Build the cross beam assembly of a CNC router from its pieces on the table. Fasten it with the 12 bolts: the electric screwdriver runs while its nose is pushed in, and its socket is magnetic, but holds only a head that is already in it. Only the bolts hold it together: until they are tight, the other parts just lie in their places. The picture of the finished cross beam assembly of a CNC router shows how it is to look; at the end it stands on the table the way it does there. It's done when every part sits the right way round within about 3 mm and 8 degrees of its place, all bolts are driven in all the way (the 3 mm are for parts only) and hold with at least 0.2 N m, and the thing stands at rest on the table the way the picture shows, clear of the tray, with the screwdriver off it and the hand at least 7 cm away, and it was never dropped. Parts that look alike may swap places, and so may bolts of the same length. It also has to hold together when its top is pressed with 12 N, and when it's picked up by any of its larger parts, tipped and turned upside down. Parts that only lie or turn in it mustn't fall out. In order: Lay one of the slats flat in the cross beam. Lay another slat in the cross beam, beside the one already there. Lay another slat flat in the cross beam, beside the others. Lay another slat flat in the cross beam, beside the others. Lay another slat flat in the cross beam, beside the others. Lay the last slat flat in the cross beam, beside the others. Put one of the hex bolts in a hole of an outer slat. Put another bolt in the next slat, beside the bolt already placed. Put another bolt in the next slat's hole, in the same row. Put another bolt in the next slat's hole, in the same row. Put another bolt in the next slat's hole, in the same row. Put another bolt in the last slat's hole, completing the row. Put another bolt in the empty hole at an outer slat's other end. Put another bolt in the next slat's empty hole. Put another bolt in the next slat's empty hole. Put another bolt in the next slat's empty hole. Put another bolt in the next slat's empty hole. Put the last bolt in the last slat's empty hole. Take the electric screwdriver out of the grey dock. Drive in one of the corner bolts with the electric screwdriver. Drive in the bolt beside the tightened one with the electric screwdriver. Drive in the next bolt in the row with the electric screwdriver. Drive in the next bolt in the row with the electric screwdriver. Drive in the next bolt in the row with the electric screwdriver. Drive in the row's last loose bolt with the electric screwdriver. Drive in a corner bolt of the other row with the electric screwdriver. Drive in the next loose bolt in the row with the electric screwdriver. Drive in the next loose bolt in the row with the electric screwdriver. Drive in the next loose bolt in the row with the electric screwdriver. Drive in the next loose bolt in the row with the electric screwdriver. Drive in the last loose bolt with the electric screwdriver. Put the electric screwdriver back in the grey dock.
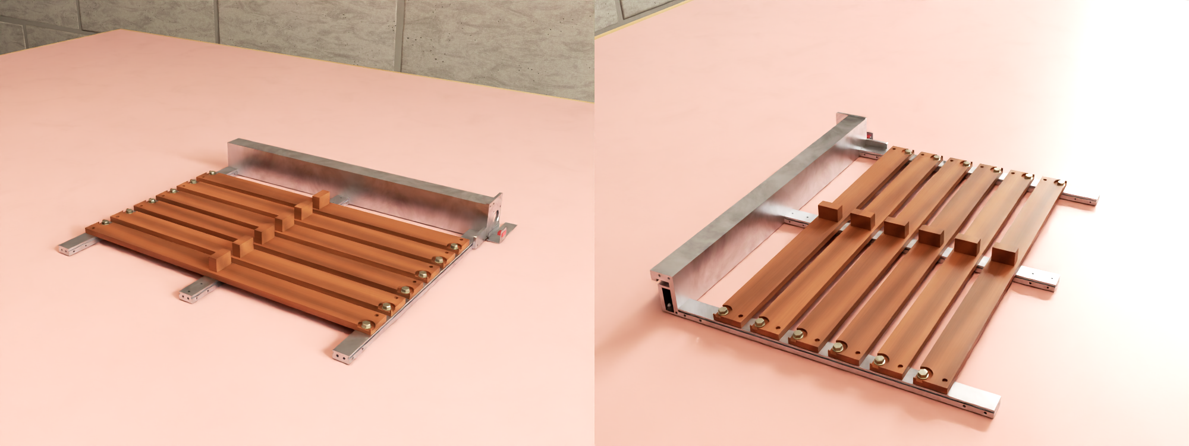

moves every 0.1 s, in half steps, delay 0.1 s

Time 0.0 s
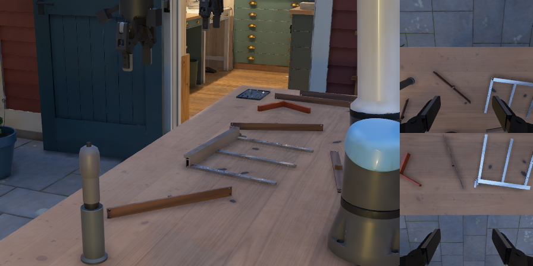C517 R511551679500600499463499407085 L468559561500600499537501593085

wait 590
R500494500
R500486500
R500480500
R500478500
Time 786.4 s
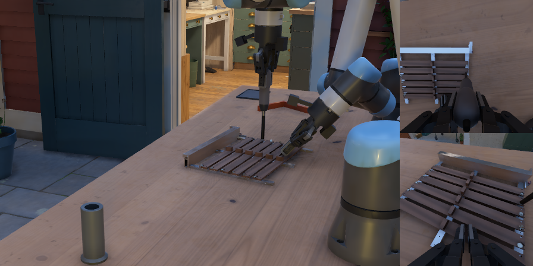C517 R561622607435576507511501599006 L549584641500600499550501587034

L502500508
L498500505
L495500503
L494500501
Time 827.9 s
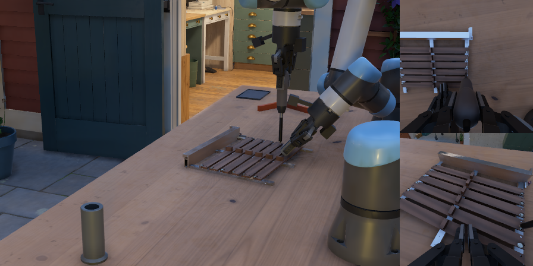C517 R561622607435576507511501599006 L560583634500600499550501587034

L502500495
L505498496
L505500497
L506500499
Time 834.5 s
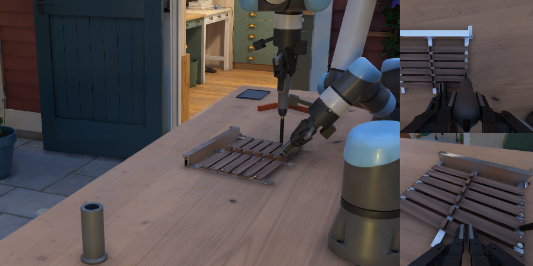C517 R561622607435576507511501599006 L561585634500600499550501587034

hold
hold
hold
hold
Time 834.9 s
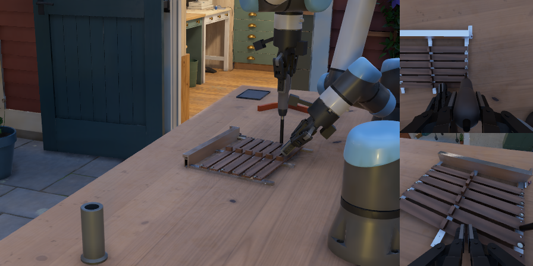C517 R561622607435576507511501599006 L561585634500600499550501587034

L499510498
hold
hold
hold
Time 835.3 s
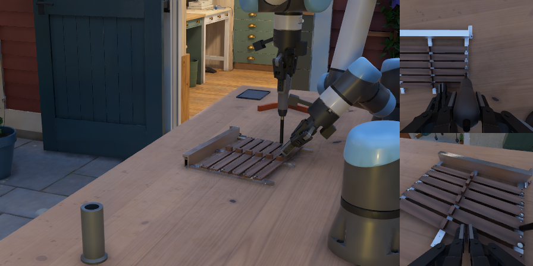C517 R561622607435576507511501599006 L561586634500600499550501587034

L502510499
hold
L500510500
L500510500
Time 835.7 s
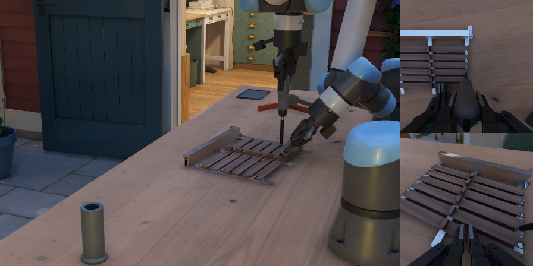C517 R561622607435576507511501599006 L561586634500600499550501587034

hold
hold
hold
hold
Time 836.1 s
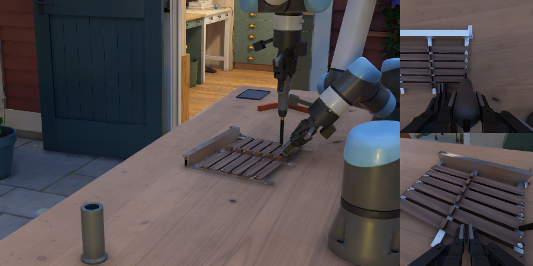C517 R561622607435576507511501599006 L561586634500600499550501587034

hold
L500510500
hold
hold
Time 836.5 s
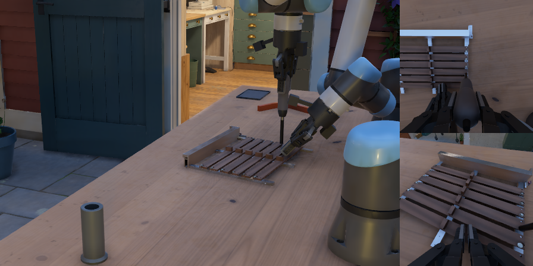C517 R561622607435576507511501599006 L561586634500600499550501587034

hold
hold
hold
hold
